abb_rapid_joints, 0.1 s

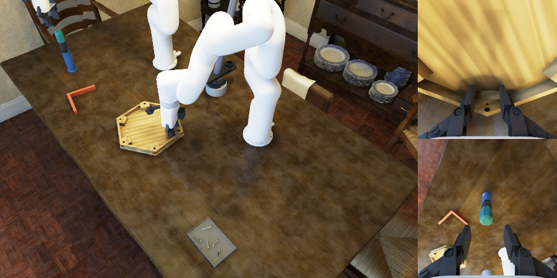R joints -7 -1 -27 108 0 72 18, 451 -603 286, 1 0 -100, -80 -60 0, 56. L joints 24 3 19 152 -2 26 -11, 323 86 35, 0 0 -100, -83 -56 0, 40. Camera 828 887 1084, -42 -48 -77, -75 66 0
T_ROB_R: MoveAbsJ [-7.4,-0.8,-27.3,108.3,-0.4,72.1,18.3], vmax, fine, tool0;
T_ROB_R: g_MoveTo 56.2;
T_ROB_L: MoveAbsJ [23.5,2.9,18.9,151.9,-2.3,25.5,-11.2], vmax, fine, tool0;
T_ROB_L: g_MoveTo 40.2;

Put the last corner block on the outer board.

T_ROB_L: MoveAbsJ [23.5,3.3,18.9,151.9,-2.5,25.1,-11.1], vmax, fine, tool0;
T_ROB_L: g_MoveTo 54.3;
